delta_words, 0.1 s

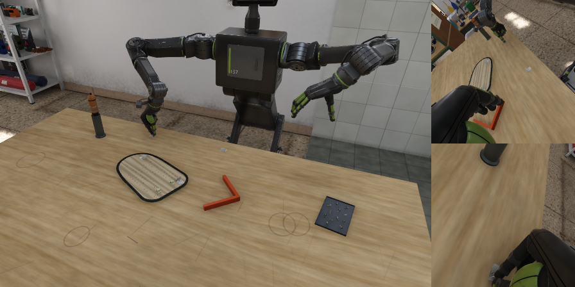R -294 705 1208, 22 96 -15, -79 27 56, 0, tips 15 40 124, 16 53 126, 6 44 66, -10 42 59, -21 41 53. L 321 446 875, 0 100 0, 93 0 -37, 96, tips 15 12 123, 21 -106 124, 4 -106 125, -13 -107 122, -28 -104 102. Base. Camera 728, 0 54 84, 100 0 0

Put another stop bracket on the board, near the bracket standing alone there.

R up 1t500507498i501493498m500500500r500499500l500500501 L right 0t500500500m500500500 B500500500
